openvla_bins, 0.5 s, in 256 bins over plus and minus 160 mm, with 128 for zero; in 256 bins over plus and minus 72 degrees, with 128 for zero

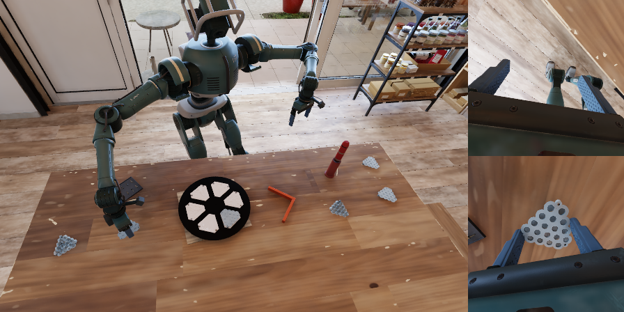R -413 270 959, -4 66 75, 60 62 -51, 74. L 335 -190 1289, -4 66 75, -78 45 -44, 110. Base. Camera 983, 4 -66 -75

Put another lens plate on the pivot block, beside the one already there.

211 118 133 128 147 149 160 128 128 128 128 128 128 255 128 128 128
